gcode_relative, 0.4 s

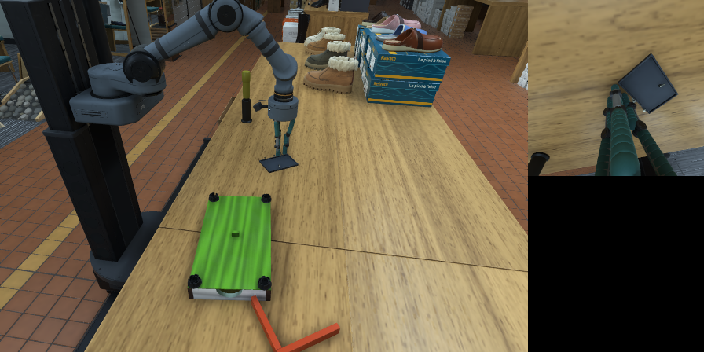R 621 48 13, 0 0 -100, 56 -83 0, 16. Base. Camera 695 -981 610, -11 82 -57, 99 14 2

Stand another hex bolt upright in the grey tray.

G91 G1 X0.2 Y-0.2 Z5.4 A-7.2 B-5.1 C0.2 S16.0
